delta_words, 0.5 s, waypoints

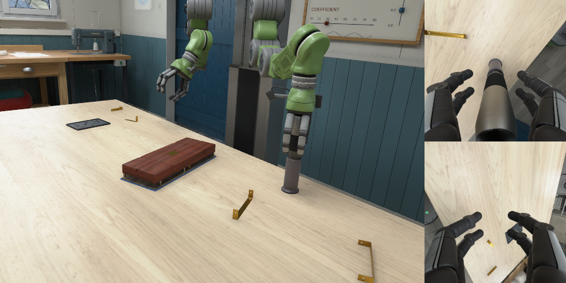R -164 269 1364, -49 81 -32, -68 -59 -44, 45, tips 18 -31 147, 18 30 147, -18 30 147, -18 -31 147. L 232 289 865, 0 100 0, 34 0 94, 78, tips 18 46 147, 18 -48 147, -18 -48 147, -18 48 147. Base. Camera 423, 1 32 95, 100 -5 0

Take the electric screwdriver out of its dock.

R right 0 tipaway 0 open 1t500500500i500500500m500500500r500500500 L right 1 down 4 away 1 tipaway 0 close 27t500489500i500516500m500522500r500484500 B500500500
